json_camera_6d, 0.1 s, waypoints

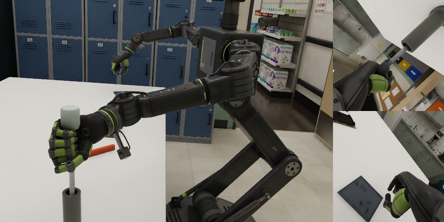R -260 -197 1810, -7 95 32, -85 11 -52, 1, tips 18 35 106, 18 59 108, 7 44 75, -10 40 66, -21 39 60. L -194 98 609, 3 37 -93, 99 -13 -2, 0, tips 35 -64 102, 20 -38 70, 6 -37 71, -9 -34 69, -21 -32 67. Base. Camera 507, 7 -95 -31
{"right": {"position": [-0.260, -0.197, 1.810], "rotation": [0.527, 0.304, -0.794, -0.847, 0.112, -0.520], "gripper": 0.001, "thumb": [0.018, 0.035, 0.106], "index": [0.018, 0.059, 0.108], "middle": [0.007, 0.044, 0.075], "ring": [-0.010, 0.040, 0.066], "little": [-0.021, 0.039, 0.060]}, "left": {"position": [-0.194, 0.098, 0.609], "rotation": [0.124, 0.919, 0.375, 0.992, -0.126, -0.020], "gripper": 0.000, "thumb": [0.035, -0.064, 0.102], "index": [0.020, -0.038, 0.070], "middle": [0.006, -0.037, 0.071], "ring": [-0.009, -0.034, 0.069], "little": [-0.021, -0.032, 0.067]}, "base": [0.000, 0.000, 0.000]}

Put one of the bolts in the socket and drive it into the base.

{"right": {"position": [-0.260, -0.197, 1.812], "rotation": [0.530, 0.299, -0.793, -0.845, 0.111, -0.523], "gripper": 0.000, "thumb": [0.017, 0.035, 0.106], "index": [0.018, 0.058, 0.108], "middle": [0.006, 0.044, 0.075], "ring": [-0.010, 0.040, 0.066], "little": [-0.021, 0.039, 0.060]}, "left": {"position": [-0.192, 0.050, 0.595], "rotation": [0.120, 0.916, 0.382, 0.992, -0.125, -0.012], "gripper": 0.000, "thumb": [0.034, -0.069, 0.099], "index": [0.021, -0.046, 0.056], "middle": [0.006, -0.042, 0.056], "ring": [-0.010, -0.042, 0.049], "little": [-0.022, -0.041, 0.045]}, "base": [0.000, -0.001, 0.001]}
